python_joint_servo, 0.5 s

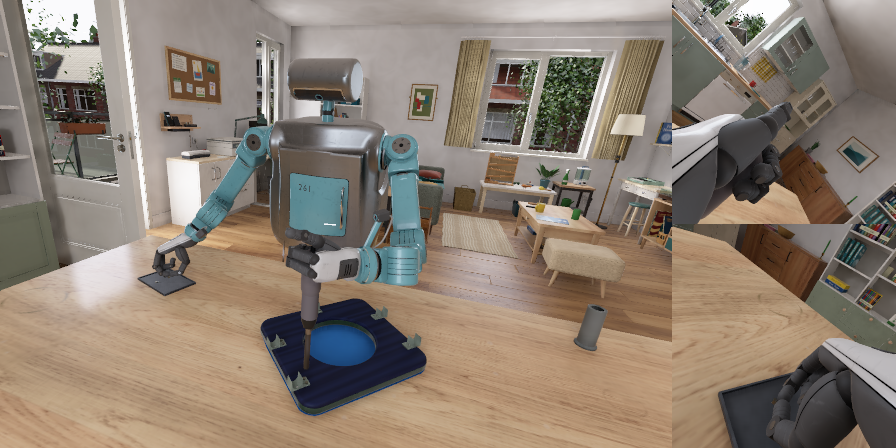R joints 7 37 -21 125 -8 -99 102, 424 -343 24, 25 6 -97, 35 -94 3, 0, tips 18 39 105, 19 51 108, 7 44 67. L joints 45 14 -5 74 97 -53 21, 645 120 285, -1 -100 8, -100 1 -4, 0, tips 65 -95 80, 22 -33 64, 5 -30 62. Torso joints 269. Base. Camera 1108 356 497, -91 -27 -30, -31 95 7
right.servo_j([0.117, 0.646, -0.366, 2.180, -0.135, -1.733, 1.780])
right.gripper.move(0.000)
right.move_thumb(0.018, 0.039, 0.105)
right.move_index(0.019, 0.051, 0.108)
right.move_middle(0.007, 0.044, 0.067)
left.servo_j([0.782, 0.243, -0.086, 1.294, 1.689, -0.930, 0.364])
left.gripper.move(0.000)
left.move_thumb(0.065, -0.095, 0.080)
left.move_index(0.022, -0.033, 0.064)
left.move_middle(0.005, -0.030, 0.062)
torso.move(0.269)
base.move(0.000, 0.000, 0.000)

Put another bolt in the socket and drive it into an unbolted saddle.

right.servo_j([0.211, 0.676, -0.373, 2.265, -0.043, -1.786, 1.662])
right.move_thumb(0.018, 0.040, 0.105)
right.move_index(0.019, 0.050, 0.106)
left.servo_j([0.935, 0.278, -0.136, 1.325, 1.697, -1.040, 0.544])
left.move_thumb(0.063, -0.096, 0.080)
left.move_index(0.022, -0.036, 0.061)
left.move_middle(0.005, -0.034, 0.058)
